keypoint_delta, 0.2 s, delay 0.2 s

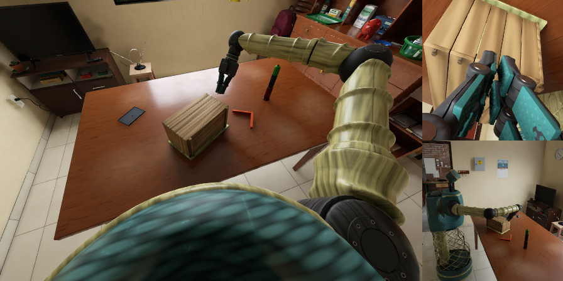R 51 480 685, -32 85 -42, 80 1 -60, 6. Base. Head -16 54. Camera 678, 0 81 59, 100 0 0

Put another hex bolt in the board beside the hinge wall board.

R535527495490491491479491496
